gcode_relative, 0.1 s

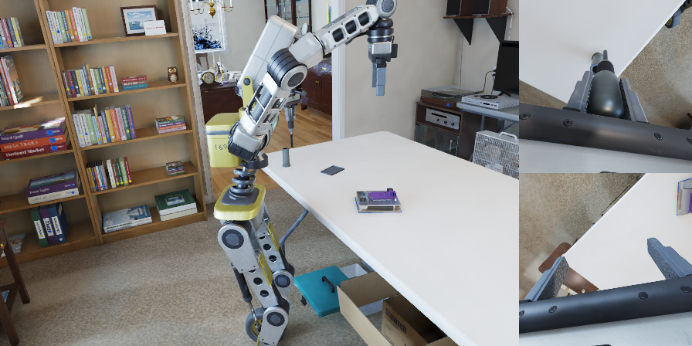R 442 -232 1368, 0 0 -100, 0 100 0, 110. L 100 699 1053, 1 -1 -100, -60 -80 0, 36. Base. Camera 316 -1383 1580, -18 91 -37, 98 16 -8

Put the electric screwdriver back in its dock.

T2 G91 G1 X-11.0 Y12.6 Z-0.1 A-0.1 B0.2 C1.0 S20.2
